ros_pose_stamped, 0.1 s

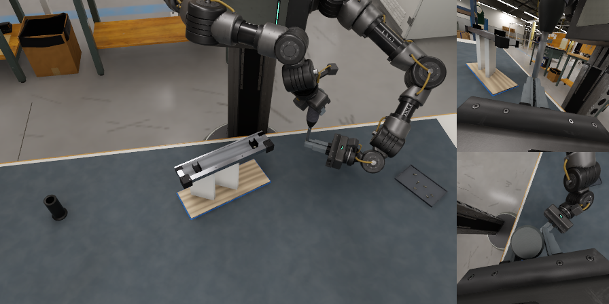R 435 211 294, -37 37 -85, 71 71 0, 37. L 437 218 127, -27 -96 0, -96 27 0, 3. Base. Camera 1267 30 1099, -62 -6 -78, -10 99 1
right_pose: {position: {x: 0.4350, y: 0.2109, z: 0.2943}, orientation: {x: -0.369, y: -0.889, z: -0.105, w: 0.251}}
right_gripper: {position: 0.0373}
left_pose: {position: {x: 0.4371, y: 0.2175, z: 0.1273}, orientation: {x: 0.430, y: -0.563, z: 0.427, w: 0.562}}
left_gripper: {position: 0.0026}
base: {forward: 0.0000, left: 0.0000, turn_left: 0.000}

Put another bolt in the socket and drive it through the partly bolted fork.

right_pose: {position: {x: 0.4347, y: 0.2106, z: 0.2927}, orientation: {x: -0.369, y: -0.889, z: -0.104, w: 0.250}}
right_gripper: {position: 0.0272}
left_pose: {position: {x: 0.4374, y: 0.2167, z: 0.1289}, orientation: {x: 0.428, y: -0.562, z: 0.428, w: 0.563}}
left_gripper: {position: 0.0053}
